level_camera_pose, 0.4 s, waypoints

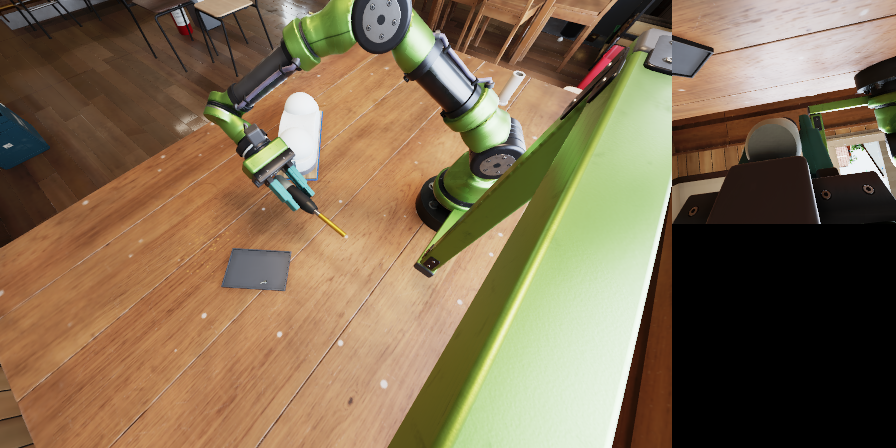R -76 398 275, 64 55 -54, 65 0 76, 34. Camera 527, 0 88 47, 100 0 0
R481600319564555446565500576034

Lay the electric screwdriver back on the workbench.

R481629315567547443565500576025
